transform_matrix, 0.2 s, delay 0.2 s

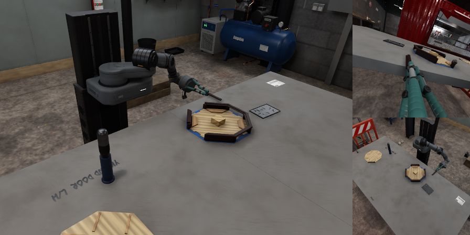R 221 520 7, 100 -1 0, -1 -50 87, 11. Base. Camera 1183 -595 715, -63 58 -52, 66 75 4
matrix: 0.004 -0.006 1.000 0.221 0.867 -0.498 -0.007 0.520 0.498 0.867 0.004 0.007; gripper: 0.011
base: 0.000 0.000 0.000

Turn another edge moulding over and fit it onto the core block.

matrix: 0.004 -0.007 1.000 0.221 0.867 -0.498 -0.007 0.519 0.498 0.867 0.004 0.004; gripper: 0.006
